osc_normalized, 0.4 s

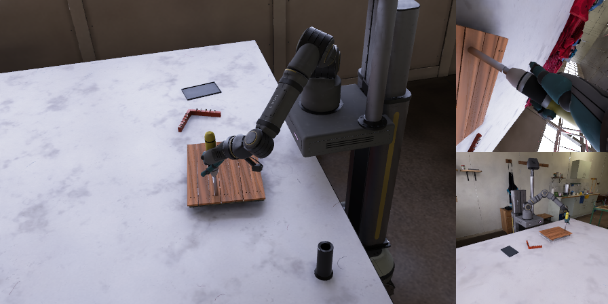R 476 227 920, 11 -88 -46, 97 19 -13, 0, tips 55 81 66, 17 28 68, 4 22 56. Base. Camera 575 1418 1802, -10 -80 -59, -98 18 -6

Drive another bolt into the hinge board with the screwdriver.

[-0.039, -0.094, -0.010, 0.198, -0.080, -0.002, 1.00, 0.000, 0.000, 0.000, 0.000, 0.000, 0.000, 0.000, 0.000, 0.000, 0.000, 0.000, 0.000]
